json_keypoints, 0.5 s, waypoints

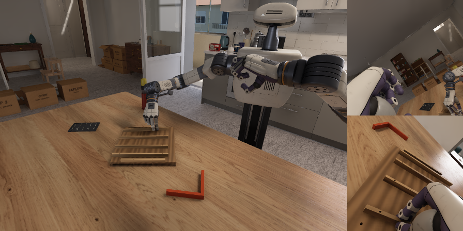R 375 -471 36, 4 11 -99, 93 37 8, 0, tips 16 39 124, 23 50 125, 6 55 125, -10 43 55, -21 41 51. L 563 -70 394, -26 -66 -71, 18 69 -71, 20, tips 17 -22 106, 17 -72 107, 6 -44 74, -10 -40 66, -21 -39 59. Base. Camera 1199 11 564, -82 -38 -43, -42 91 1
{"right": {"points": [369.7, -484.7, 155.2, 365.5, -474.6, 35.3, 384.0, -467.3, 37.0], "thumb": [15.9, 39.4, 123.9], "index": [22.8, 50.0, 125.5], "middle": [6.2, 54.7, 125.1], "ring": [-9.8, 42.8, 55.4], "little": [-21.3, 41.5, 51.2]}, "left": {"points": [594.4, 9.1, 478.3, 566.3, -56.0, 379.4, 559.1, -83.6, 407.9], "thumb": [16.7, -22.5, 106.5], "index": [16.7, -71.7, 107.3], "middle": [6.2, -44.0, 73.8], "ring": [-9.8, -40.2, 66.0], "little": [-21.2, -39.1, 59.4]}, "base": [0.0, 0.0, 0.000]}

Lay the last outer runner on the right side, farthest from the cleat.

{"right": {"points": [369.8, -486.6, 156.4, 366.0, -476.4, 36.5, 384.8, -469.9, 38.1], "thumb": [18.8, 54.3, 118.9], "index": [22.7, 47.6, 124.2], "middle": [6.2, 47.7, 122.1], "ring": [-9.9, 42.8, 55.3], "little": [-21.0, 41.1, 51.4]}, "left": {"points": [594.4, 9.2, 478.3, 566.3, -55.9, 379.4, 559.0, -83.6, 408.0], "thumb": [16.7, -22.5, 106.4], "index": [17.1, -71.9, 107.2], "middle": [6.2, -44.1, 73.5], "ring": [-9.8, -40.3, 65.8], "little": [-20.7, -39.1, 59.0]}, "base": [-0.1, -0.4, 0.000]}
